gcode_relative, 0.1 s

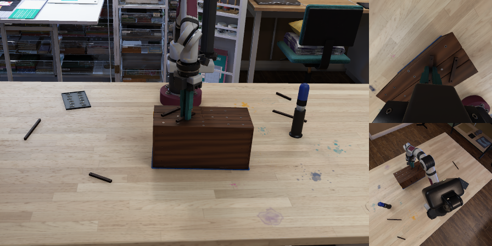R 450 -26 171, 0 0 -100, -74 -67 0, 8. Camera 1669 -161 808, -87 9 -48, 8 100 4

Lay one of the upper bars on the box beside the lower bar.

G91 G1 X-0.5 Y-0.2 Z-1.3 A0.0 B0.0 C0.0 S0.0
